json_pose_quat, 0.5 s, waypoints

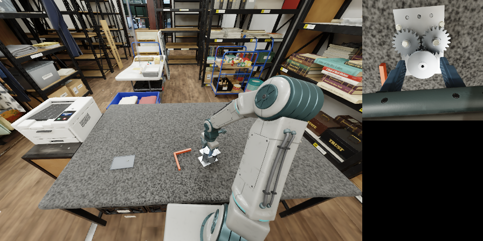R 462 3 122, 0 -1 -100, -89 -46 0, 56. Base. Camera 8 153 765, 75 2 -66, 3 -100 0
{"arm": {"position": [0.462, 0.003, 0.122], "rotation": [0.005, 0.854, -0.520, 0.004], "gripper": 0.056}, "base": [0.000, 0.000, 0.000]}

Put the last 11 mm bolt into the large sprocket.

{"arm": {"position": [0.463, 0.009, 0.151]}}
